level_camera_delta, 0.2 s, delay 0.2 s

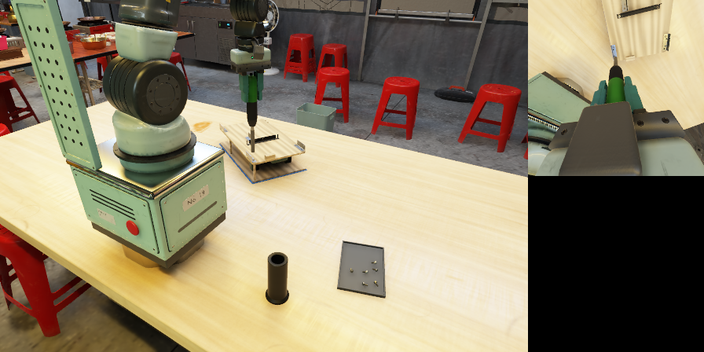R -36 310 945, 0 100 0, 90 0 43, 30. Camera 579, 0 51 86, 100 1 0

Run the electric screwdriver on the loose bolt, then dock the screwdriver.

R500501499500500500470
